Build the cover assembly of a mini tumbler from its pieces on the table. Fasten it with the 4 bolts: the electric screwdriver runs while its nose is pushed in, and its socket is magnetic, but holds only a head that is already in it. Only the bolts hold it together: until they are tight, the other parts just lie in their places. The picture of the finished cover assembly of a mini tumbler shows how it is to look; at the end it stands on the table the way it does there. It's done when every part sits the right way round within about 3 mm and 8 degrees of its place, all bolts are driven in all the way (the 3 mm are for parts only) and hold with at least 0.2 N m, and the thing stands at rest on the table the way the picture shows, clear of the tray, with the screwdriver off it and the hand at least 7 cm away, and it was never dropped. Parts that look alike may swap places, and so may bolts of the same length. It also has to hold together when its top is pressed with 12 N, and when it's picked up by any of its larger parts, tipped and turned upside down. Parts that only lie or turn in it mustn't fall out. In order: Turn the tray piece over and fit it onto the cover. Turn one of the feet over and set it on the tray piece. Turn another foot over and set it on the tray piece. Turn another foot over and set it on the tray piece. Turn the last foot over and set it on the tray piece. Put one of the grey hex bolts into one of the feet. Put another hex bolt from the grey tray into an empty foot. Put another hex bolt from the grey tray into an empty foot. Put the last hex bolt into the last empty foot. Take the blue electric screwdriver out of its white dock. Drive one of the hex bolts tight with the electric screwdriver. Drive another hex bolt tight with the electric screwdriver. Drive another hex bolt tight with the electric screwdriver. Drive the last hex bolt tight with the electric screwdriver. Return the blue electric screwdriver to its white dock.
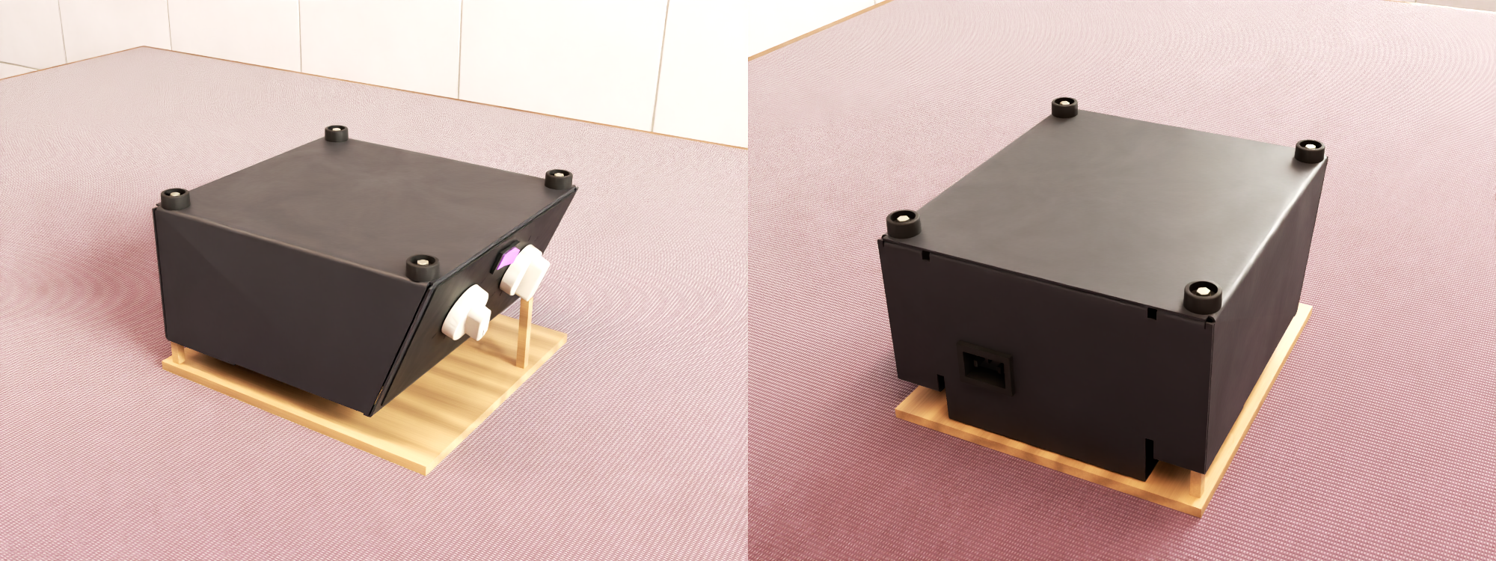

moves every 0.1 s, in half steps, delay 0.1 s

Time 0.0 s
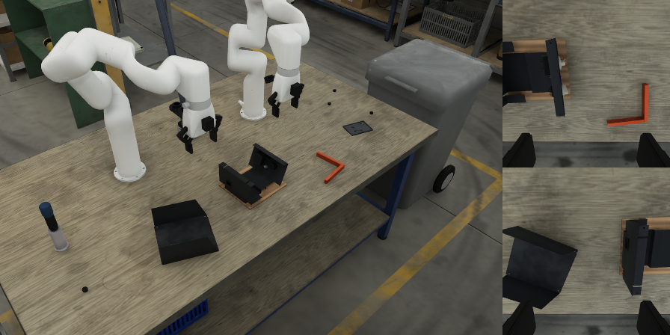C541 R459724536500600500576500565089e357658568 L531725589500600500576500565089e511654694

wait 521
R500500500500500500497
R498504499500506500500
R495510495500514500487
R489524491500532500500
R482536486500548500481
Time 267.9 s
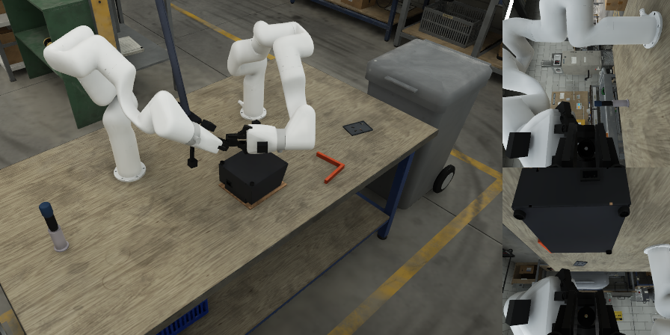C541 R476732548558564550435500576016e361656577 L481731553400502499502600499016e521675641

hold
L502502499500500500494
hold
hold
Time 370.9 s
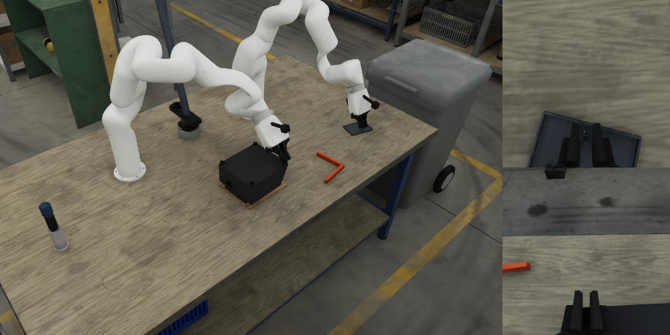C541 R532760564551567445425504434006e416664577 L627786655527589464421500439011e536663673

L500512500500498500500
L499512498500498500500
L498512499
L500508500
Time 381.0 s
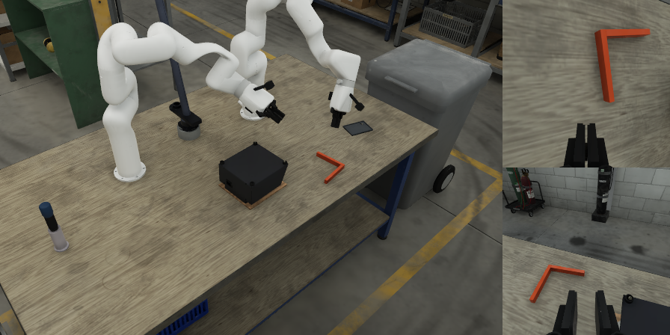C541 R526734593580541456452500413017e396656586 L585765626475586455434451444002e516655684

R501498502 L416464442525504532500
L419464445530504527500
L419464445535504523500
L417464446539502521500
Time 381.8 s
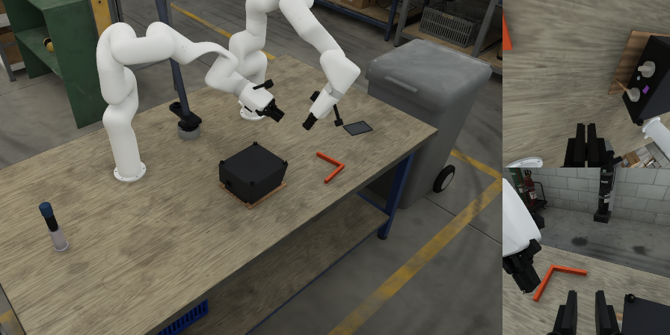C541 R526733594580541456451500413017e396656586 L551751603447585496448464422002e516656675

L424468450545496498500
L429468451543496497500
L443472459534498495500
L464484473524498496500
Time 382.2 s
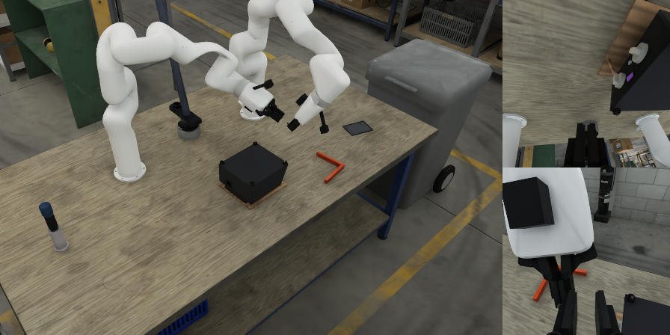C541 R526733594580541456452500413017e396656586 L537744593448583520450490414002e517659665

L479492485514498496500
L492496494
hold
hold
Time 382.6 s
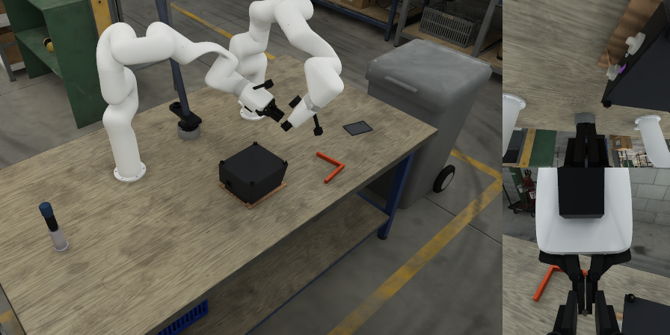C541 R526733594580541456451500413017e396656586 L533743590449582527451498413002e518660662

hold
L500500500
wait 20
R500502500500500500503
R501506498500500500503
R503510497500500500496
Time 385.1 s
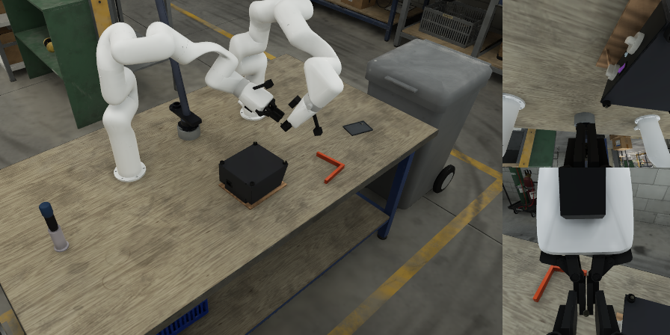C541 R526734594580541456452500412018e396656586 L533743590449582527451498413002e518660662

R505514495
R507514496
R505514496
R504506499
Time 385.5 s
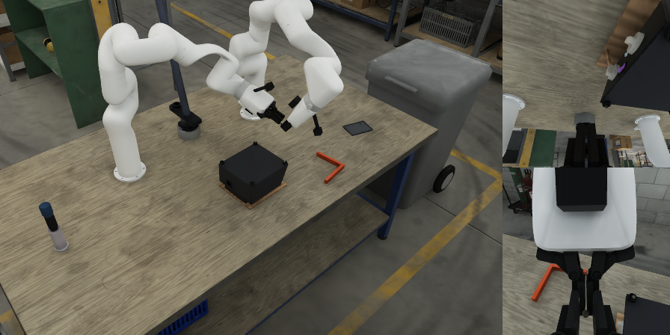C541 R527736593580541456451500413013e399656585 L533743590449582527451498413002e518660662

hold
hold
R500502500500500500487
hold
hold
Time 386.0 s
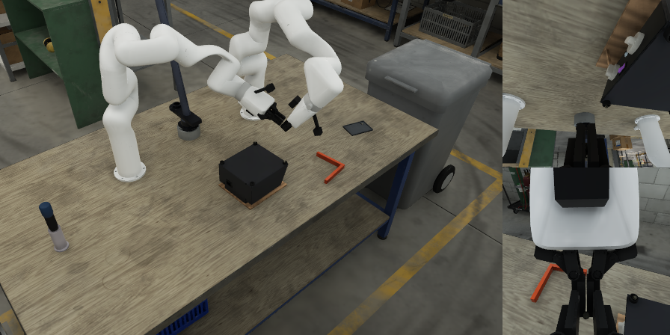C541 R527737593580541456451500413007e399656585 L533743590449582527451498413002e518660662

hold
R500500500
hold
hold
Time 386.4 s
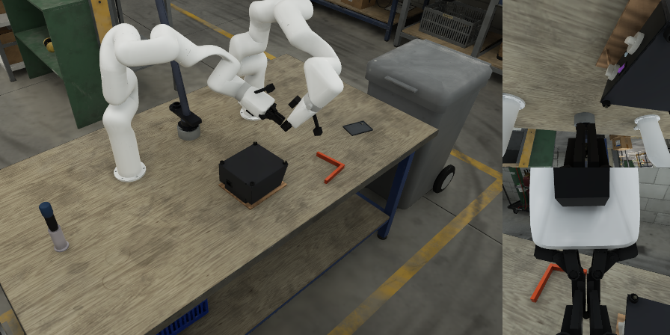C541 R527737593580541456451500413006e399656585 L533743590449582527451498413002e518660662

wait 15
L500500500500500500514
L500500500500500500508
hold
hold
hold
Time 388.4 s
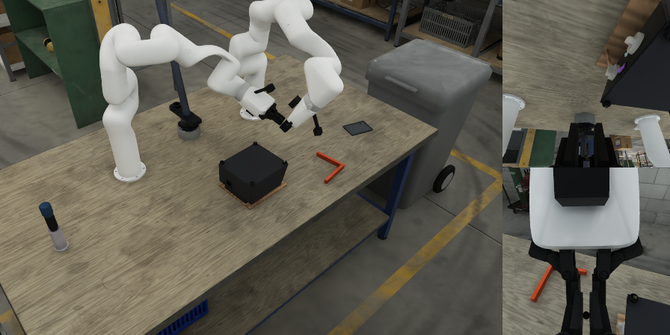C541 R527737593580541456451500413006e399656585 L533743590449582527451498413014e518660662

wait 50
R498496501 L503502497
R496494499 L507506496
R488494495501504502500 L519514501504496499500
R481498484503510503500 L531520508507488496500
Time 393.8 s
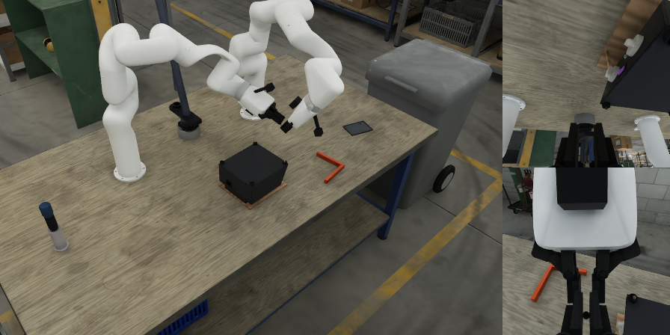C541 R526736592579541455451500413006e398656585 L534744589449582527452499413014e518661661

R474504464504518505500 L548526522516476489500
R467514441506526507500 L559528536522464484504
R460526422506534509500 L570532551527454478500
R458528416509538510500 L575532561529448476500
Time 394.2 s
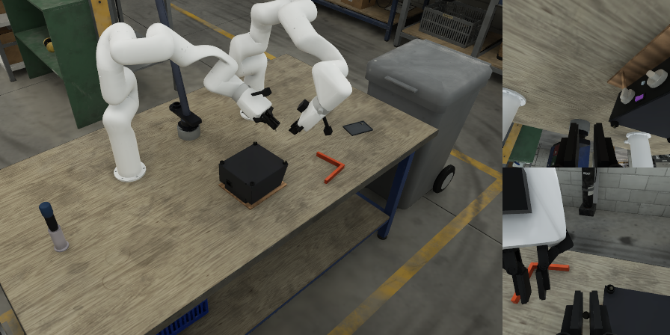C541 R520739581569546444437501423006e395655585 L546750597451583527474516405014e520661661

R458532414509540512500 L577530562531444475500
R457536410511542509500 L579528563532444475497
R458536408513542509500 L579530561532444475500
R458532406512540507500 L574530559531446475500
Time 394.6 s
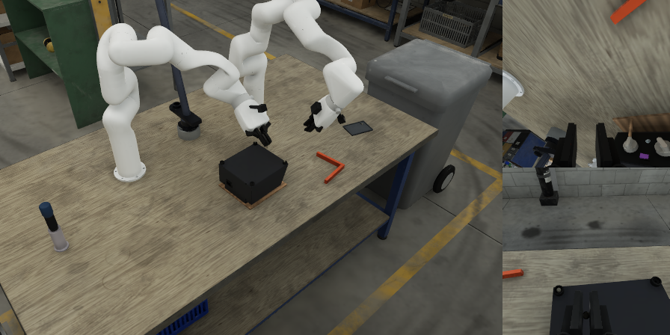C541 R512746563547555431417501444006e397656583 L561756610454584527517539409018e523661663

R458534406512540507500 L576530560530444473500
R457536410512538505500 L577528562528444474500
R463534419512536505500 L577528562528442474500
R467530426511532503500 L575532562529442476500
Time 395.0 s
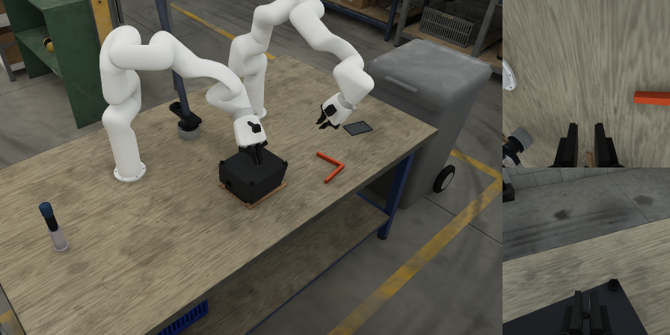C541 R504753543523564427404501471006e401657580 L578763625458586528562550439015e526662663

R475524447509524502500 L579532561529442476500
R485516467504516501500 L579530561528444474505e521518478
R495504489 L578532559528444474500
L576534558526442474500
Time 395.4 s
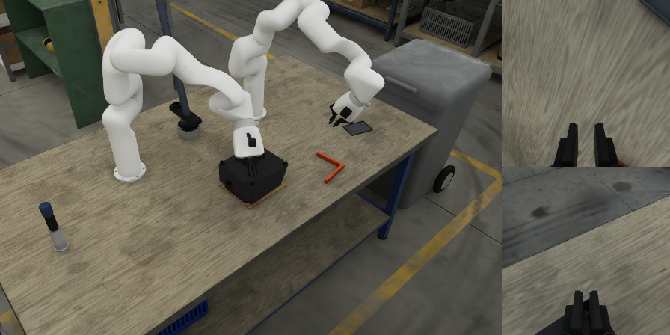C541 R501756537515566427402501480006e403658578 L592768636461587529585547474020e531666659

L576534560526442474500
L577530562524442475497
L575530562524442475500
L577532568524440475500
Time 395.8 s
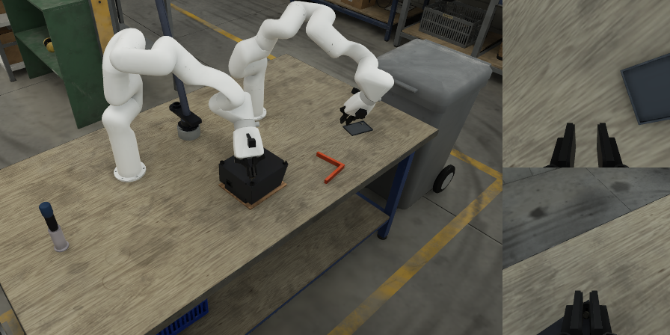C541 R501756536515566427402501480006e403658578 L607775649463588529593532521018e538672655

L576532564524442475500
L576532566524442475500
L571530562520444476500
L562522552517452479500
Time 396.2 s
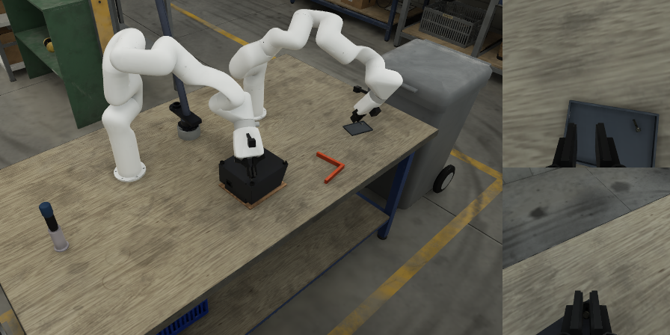C541 R501756537515566427402501480006e403658578 L622781663466589530579510561017e547681652

L545516537514464484500
L527512524509478489500
L514506513505488495500
hold
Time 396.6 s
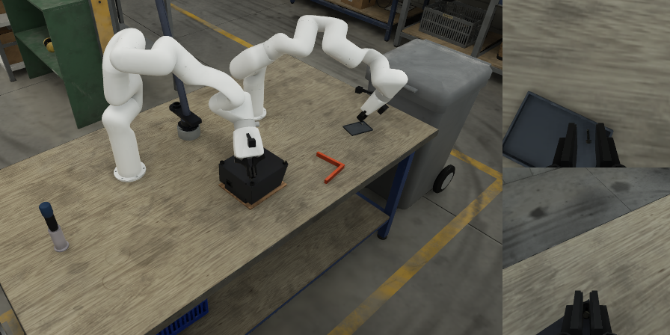C541 R501756536515566427402501480006e403658578 L629784669467590530566499575017e551686652

hold
hold
hold
L500500500
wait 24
R500502500
hold
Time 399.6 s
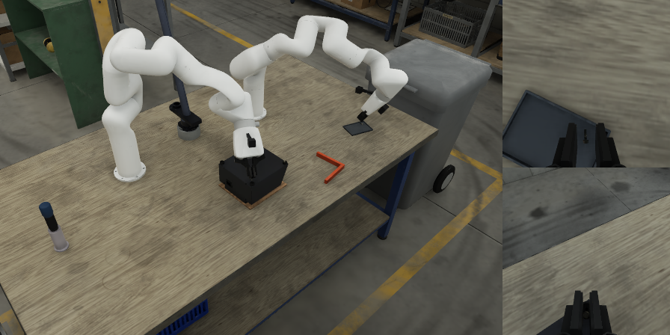C541 R501756536515566427402501480006e403658578 L629784669467590530566499575017e551686652

R501502498
R501500496
R500502494
R500502494502500499500
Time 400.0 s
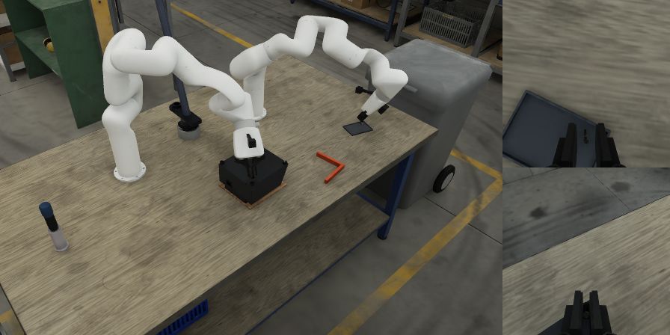C541 R501756536515566426402501480006e403658578 L629784669467590530566499575017e551686652

R501502496
R499502496
R500506500
R500508500
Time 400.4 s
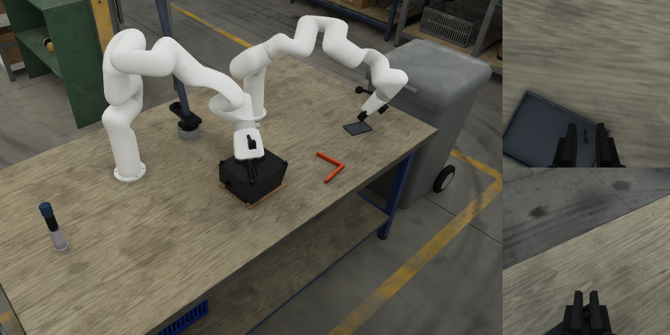C541 R501757535515567427402501480006e404658578 L629784669467590530566499575017e551686652

R502508499
R500504500
hold
R498502501
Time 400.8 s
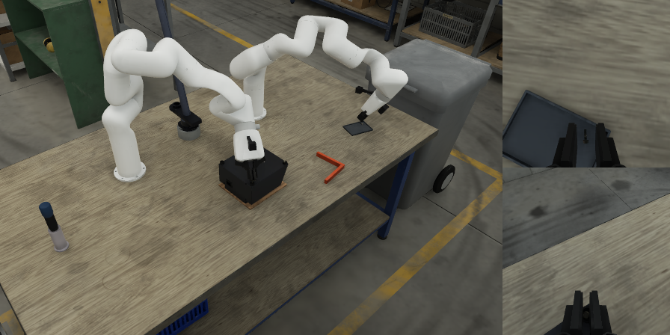C541 R501758535515567427402501480006e404658578 L629784669467590530566499575017e551686652

R500502500
R500504500
hold
R500504500
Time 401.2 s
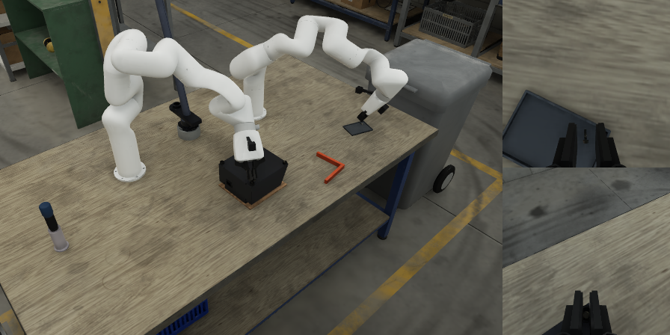C541 R501759535515567427402501480006e404658578 L629784669467590530566499575017e551686652

hold
R500500500
R502502499
hold
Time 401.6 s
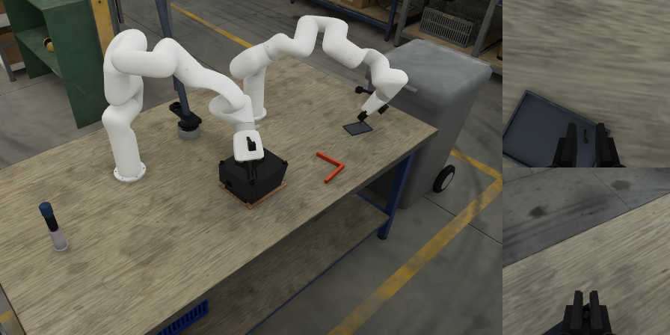C541 R501759535515567427402501480006e404658578 L629784669467590530566499575017e551686652

hold
hold
hold
hold
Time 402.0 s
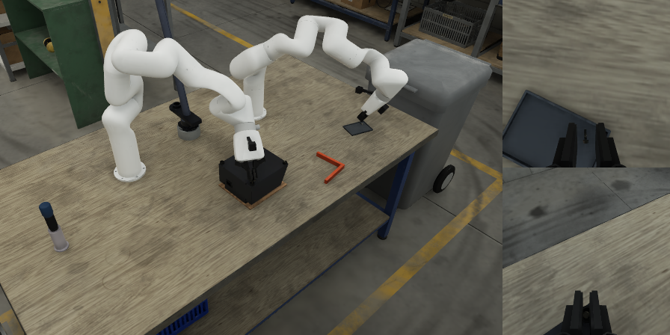C541 R501758535515567427402501480006e405658578 L629784669467590530566499575017e551686652

hold
R499504498
R497504497
R496502495
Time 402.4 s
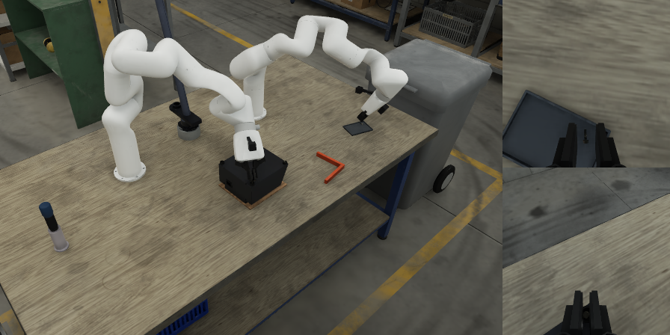C541 R501759535515567427402501480006e404658578 L629784669467590530566499575017e551686652

hold
hold
R498502501
hold
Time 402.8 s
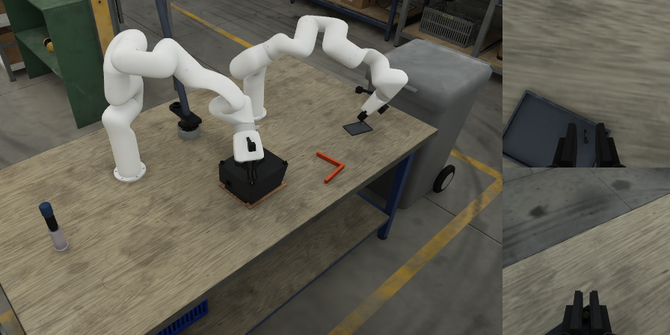C541 R501759534516567427402501480006e404658577 L629784669467590530566499575017e551686652

R501502502
hold
hold
R500500500
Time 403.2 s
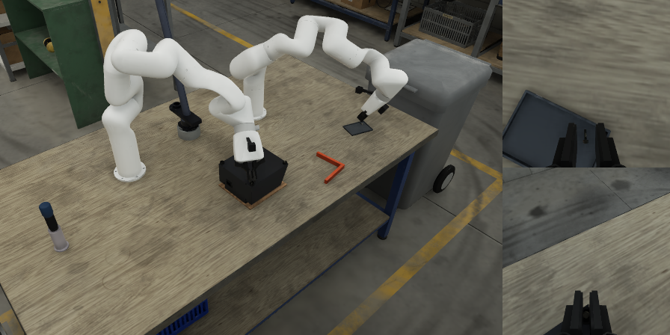C541 R501759535515567427402501480006e405658577 L629784669467590530566499575017e551686652

hold
R498502501
R500502500
hold
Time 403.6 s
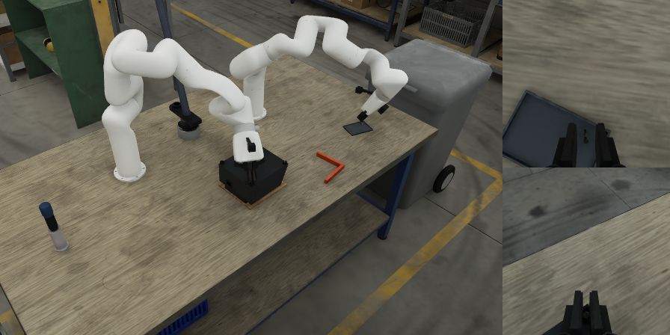C541 R500759535515567427402501480006e405658577 L629784669467590530566499575017e551686652

R502502499
hold
R500502500
hold
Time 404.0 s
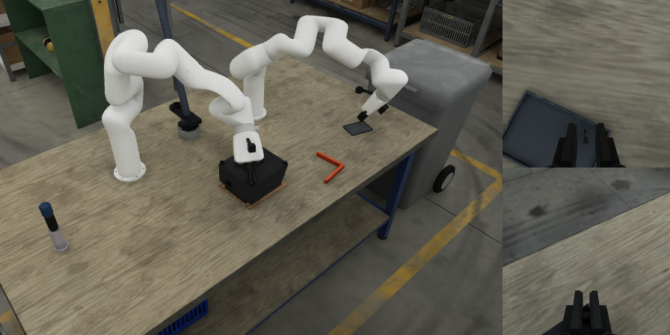C541 R501760535515567427402501480006e405659577 L629784669467590530566499575017e551686652

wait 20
L500502500500500500494
L498506501500498500500
L499510502
L499512502500498500504
L500512500500498500500
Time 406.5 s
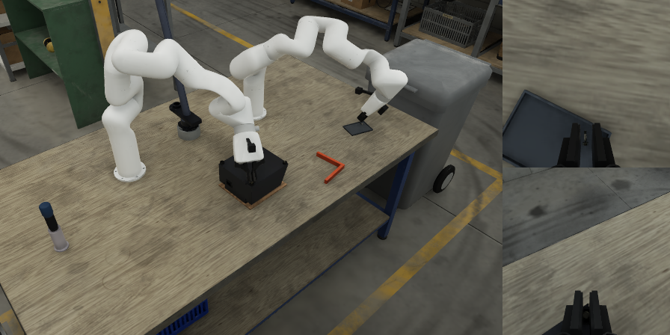C541 R501760535515567427402501480006e405659577 L629785669467590530565499576011e552686651

L500512500500498500500
L502512499500498500500
L502510499
L499512498
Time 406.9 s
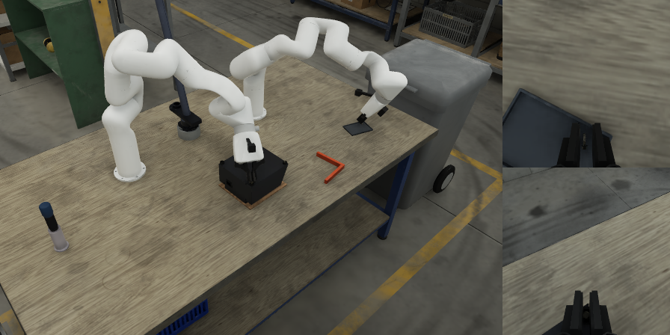C541 R501760535515567427402501480006e405659577 L629788669466589529564499577011e553688651

hold
L498506501
L500504500
L500504500
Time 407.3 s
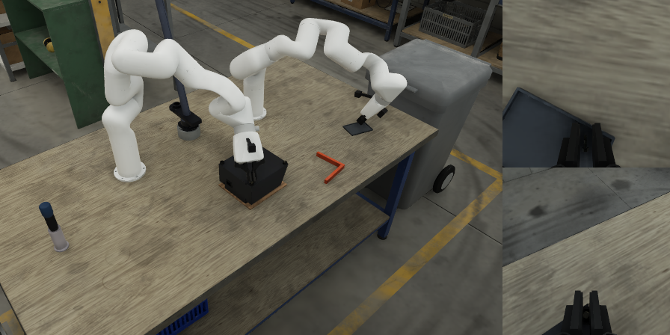C541 R501760535515567427402501480006e405659577 L629789669466590529564499577011e553688651

L500504500
hold
L500500500
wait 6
R500500500500500500514 L500500500500500500495
R500500500500500500508
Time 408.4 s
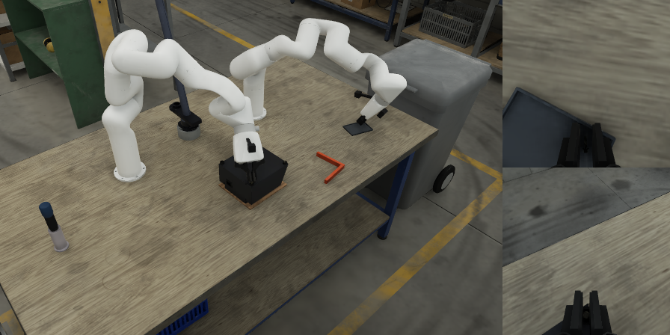C541 R501760535515567427402501480006e405659577 L629789669466590529564499577011e553688651

hold
hold
L500500500500500500497
hold
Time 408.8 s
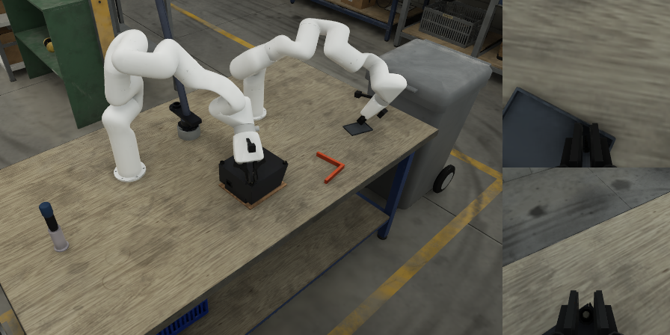C541 R501760535515567427402501480014e405659577 L629789669466590529564499577006e553688651

hold
L501500498
L501500496
L502500491
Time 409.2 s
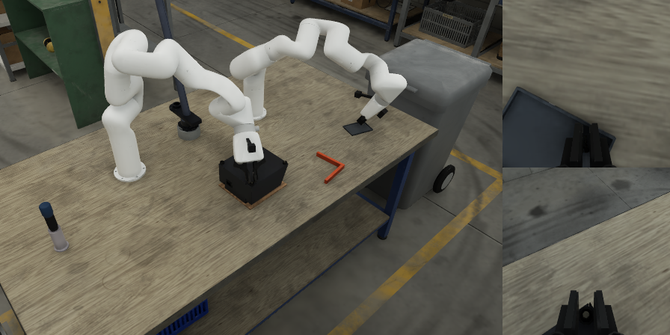C541 R501760535515567427402501480014e405659577 L629789669466590529564499577006e553689651

L503500487
L505500486
L503502489500500500505
hold
